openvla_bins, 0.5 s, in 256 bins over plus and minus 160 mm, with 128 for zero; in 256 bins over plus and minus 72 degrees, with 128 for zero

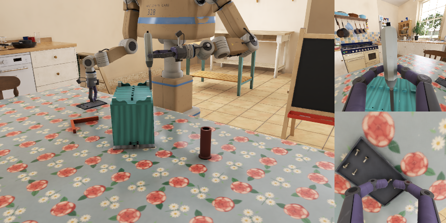R -433 -59 1634, 1 94 34, 3 -34 94, 10, tips 0 -13 130, 0 13 130. L -68 -228 1117, -97 13 -22, -25 -32 91, 23, tips 0 21 145, 0 -19 146. Base. Camera 494, -1 -94 -33

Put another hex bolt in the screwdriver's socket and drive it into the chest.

128 128 128 128 128 128 20 128 128 128 128 128 128 128 132 130 128 128 128 17 128 128 128 128 128 128 128 128 128
